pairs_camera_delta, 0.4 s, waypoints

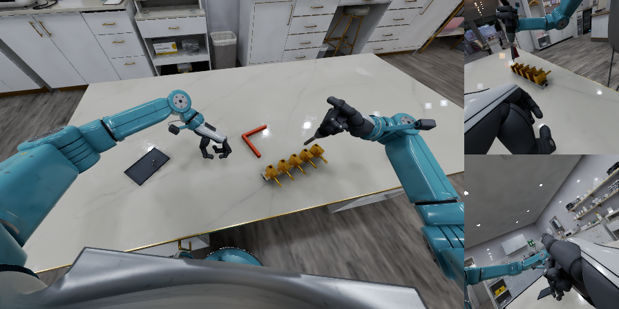R 220 -51 373, -81 53 -24, -58 -80 18, 0, tips 54 100 78, 22 32 65, 5 29 63. L -56 16 559, 1 86 51, -100 4 -5, 7, tips 18 -31 106, 18 -63 108, 6 -43 74. Base. Camera 533, 0 -57 -82

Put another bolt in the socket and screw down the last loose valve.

R: position x=+63 y=-35 z=+16 rotation rx=-12.7 ry=-3.1 rz=+10.6 thumb thumb_x=+1 thumb_y=+0 thumb_z=+0 index index_x=+0 index_y=+3 index_z=-4 middle middle_x=+0 middle_y=+6 middle_z=-6 | L: position x=+0 y=+0 z=+0 grip=+1 thumb thumb_x=+0 thumb_y=+0 thumb_z=+0 index index_x=+0 index_y=+0 index_z=+0 middle middle_x=+0 middle_y=+0 middle_z=+0 | base forward=+0 left=+0 turn_left=+0.0
